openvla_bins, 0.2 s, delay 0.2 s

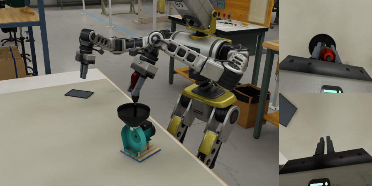R -290 -88 1612, -16 96 24, 67 28 -69, 9. L -25 -9 1186, -44 89 12, -46 -33 82, 30. Base. Camera 724, 1 -93 -38

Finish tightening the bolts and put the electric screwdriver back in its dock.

128 128 128 128 128 128 22 130 131 127 128 128 128 0 128 128 128
